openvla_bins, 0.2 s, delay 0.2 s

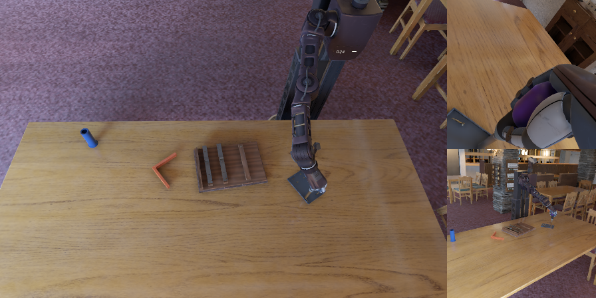R 375 144 1122, 11 43 89, 60 69 -41, 21, tips 13 22 104, 20 54 105, 6 58 105, -9 36 47, -18 35 42. Base. Camera 1180, 2 -52 -85

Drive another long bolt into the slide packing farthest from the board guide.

128 127 127 128 128 128 21 128 128 128 128 128 128 128 128 128 128 128 128 128 128 128 128 128 128
